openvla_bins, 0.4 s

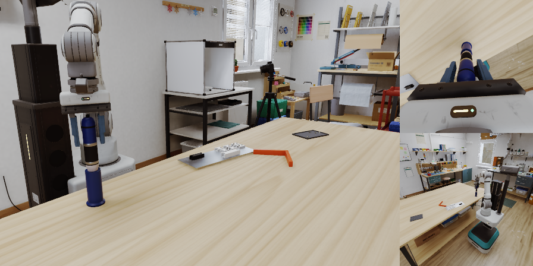R -276 17 774, 1 97 25, -92 11 -37, 48. Base. Camera 1147, 0 -97 -25

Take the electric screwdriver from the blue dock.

129 134 130 128 128 128 112 128 128 128
